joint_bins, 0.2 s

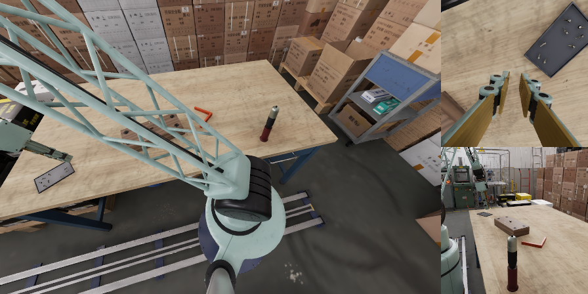R joints -20 39 99 -15 45 -78, 787 217 109, 4 -18 -98, 94 33 -2, 21. Torso joints 9. Base. Camera 17 148 668, 29 -49 -82, -86 -51 0

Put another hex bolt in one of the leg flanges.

120 136 117 125 125 90 31 128 128 128 128
